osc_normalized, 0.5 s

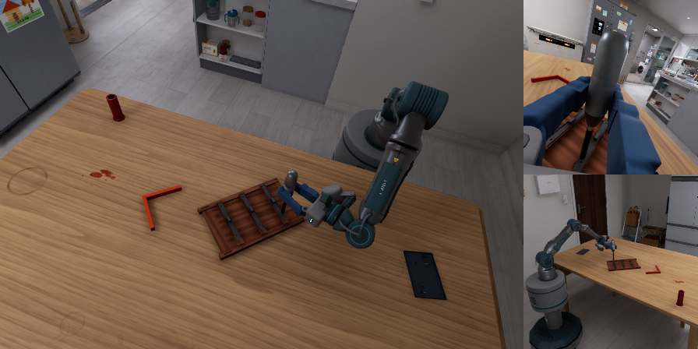R 567 -331 178, -37 -93 -2, -93 37 0, 29. Base. Camera 1109 -304 887, -60 -12 -79, -31 95 9

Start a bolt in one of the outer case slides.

[-0.009, -0.006, -0.022, 0.000, 0.000, 0.000, 0.99, 0.000, 0.000, 0.000]
